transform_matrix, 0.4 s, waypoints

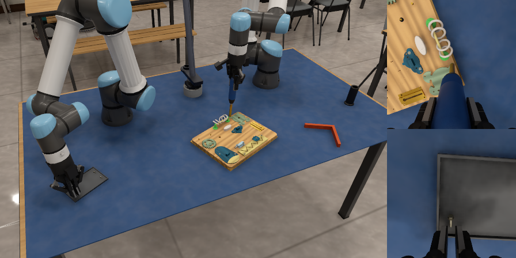R 482 -667 38, 17 10 -98, -50 86 0, 8. L 299 65 208, -1 0 -100, -100 4 1, 32. Camera 1337 -579 925, -71 31 -63, 40 92 1
right matrix: -0.846 -0.504 0.171 0.482 -0.495 0.863 0.098 -0.667 -0.197 -0.002 -0.980 0.038; gripper: 0.008
left matrix: -0.036 -0.999 -0.012 0.299 -0.999 0.036 -0.002 0.065 0.002 0.012 -1.000 0.208; gripper: 0.032

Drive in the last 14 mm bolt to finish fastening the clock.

right matrix: -0.847 -0.503 0.171 0.483 -0.494 0.864 0.095 -0.667 -0.195 -0.004 -0.981 0.032; gripper: 0.009
left matrix: -0.036 -0.999 -0.008 0.298 -0.999 0.036 0.001 0.065 -0.001 0.008 -1.000 0.204; gripper: 0.000
